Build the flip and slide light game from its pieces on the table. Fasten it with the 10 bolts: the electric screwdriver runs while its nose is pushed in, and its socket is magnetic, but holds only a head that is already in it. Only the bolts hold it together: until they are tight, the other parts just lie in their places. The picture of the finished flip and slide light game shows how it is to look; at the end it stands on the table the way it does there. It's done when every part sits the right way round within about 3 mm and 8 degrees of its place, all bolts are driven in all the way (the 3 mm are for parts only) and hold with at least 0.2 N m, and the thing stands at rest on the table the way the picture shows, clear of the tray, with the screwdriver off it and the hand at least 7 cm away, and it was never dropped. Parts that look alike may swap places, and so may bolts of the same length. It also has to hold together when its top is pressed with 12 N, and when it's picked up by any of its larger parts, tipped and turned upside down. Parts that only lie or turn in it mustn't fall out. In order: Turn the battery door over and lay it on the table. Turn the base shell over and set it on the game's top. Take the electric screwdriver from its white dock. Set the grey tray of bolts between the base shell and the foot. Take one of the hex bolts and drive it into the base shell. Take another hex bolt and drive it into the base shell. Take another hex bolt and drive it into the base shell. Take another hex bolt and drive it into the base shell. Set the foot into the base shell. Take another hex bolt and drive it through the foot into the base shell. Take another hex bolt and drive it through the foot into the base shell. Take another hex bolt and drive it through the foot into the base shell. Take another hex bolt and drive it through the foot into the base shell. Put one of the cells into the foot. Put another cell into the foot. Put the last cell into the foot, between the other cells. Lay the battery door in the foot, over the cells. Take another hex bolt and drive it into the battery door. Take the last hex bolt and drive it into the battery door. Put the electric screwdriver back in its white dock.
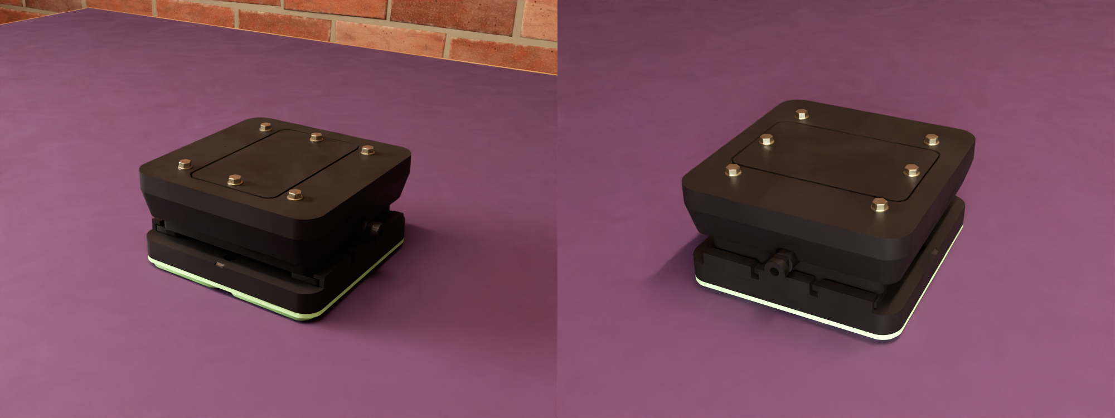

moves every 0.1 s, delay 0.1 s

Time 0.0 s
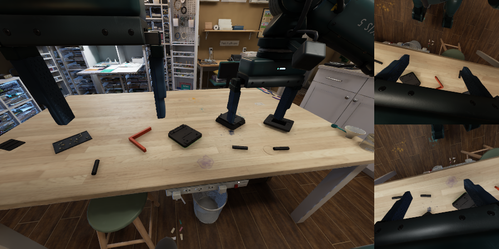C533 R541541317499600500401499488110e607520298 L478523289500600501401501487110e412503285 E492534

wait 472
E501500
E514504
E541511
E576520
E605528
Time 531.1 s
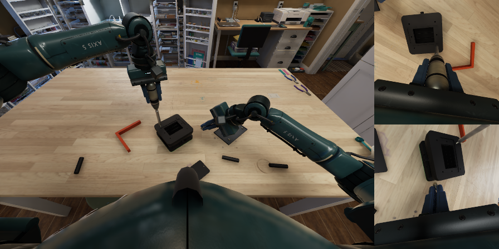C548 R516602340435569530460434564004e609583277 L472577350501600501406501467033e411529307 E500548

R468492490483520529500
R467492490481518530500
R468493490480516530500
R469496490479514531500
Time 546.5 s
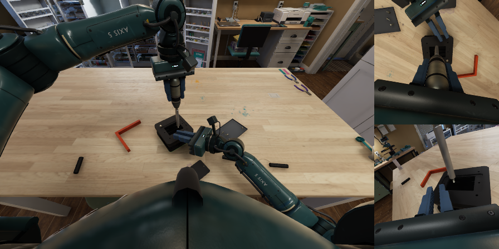C548 R493602333413523543547522585013e588609252 L495568342501600500406500467033e428527312 E500548

R527496510461514498500 L516512509
R528499510462516498500 L508512505
R527501509463518497500 L502507502
R527504508464520496500e495492520 L500503500
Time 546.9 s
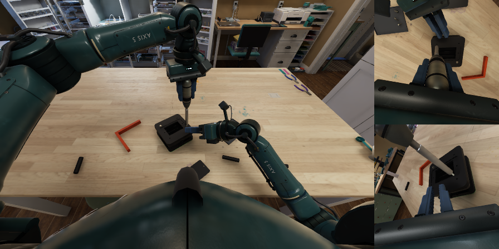C548 R505601336421548539562558553013e587607258 L502573346500600500406501467033e436529314 E500548

R528505508466522496500 L500501500
R529505507467523495500
R530505508469525494500
R530503509471527493500
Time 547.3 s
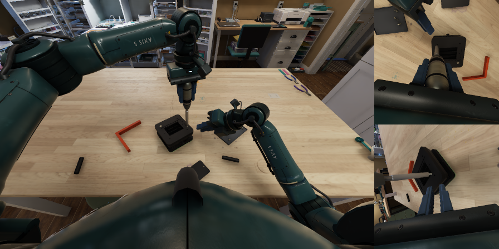C548 R518604339436570531573568499013e586605267 L502575347501600501406501467033e436530314 E500548

R530503509472529492500
R528503509474530492500e508481525
R528503509476532491500e523471526
R531503509478533490500e530464526
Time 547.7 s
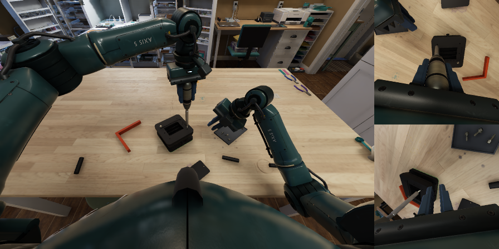C548 R530605342455586522568549445013e586599276 L502575346501600501406501467033e436530314 E500548

R531504509480534489500e528463523
R530507509482535489500e523463522
R529510509484535488500e518465519
R528513509486535487500e514467518
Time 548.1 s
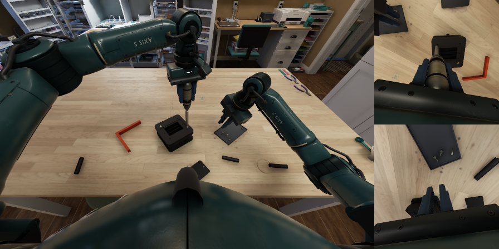C548 R543607345477597511536519409013e597585286 L502575346501600501406501467033e436530314 E500548

R524517507490530488500
R519521504493524490500
R512524502495515494500
R507524500498507497500
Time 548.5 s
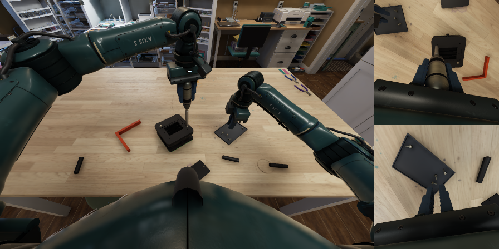C548 R553613347497600501495501400013e600576291 L502574346501600501406501467033e436530314 E500548

R503520500500503498500
R501514500
R500507500500500500500
hold
